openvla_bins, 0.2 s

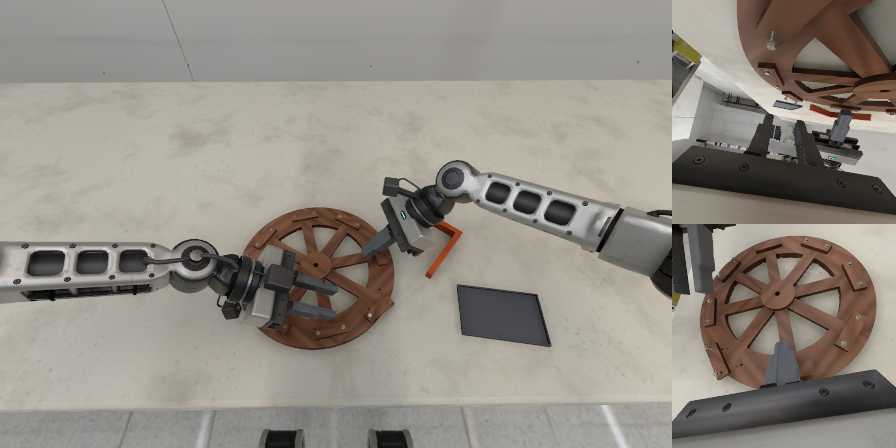R 65 52 594, -65 57 50, -23 -78 59, 0. L -13 125 488, 88 32 35, 6 -81 59, 30. Base. Head 0 53. Camera 543, 0 -60 -80

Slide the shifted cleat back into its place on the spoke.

128 128 128 128 128 128 0 145 128 128 115 103 103 70 128 128 128 128 128
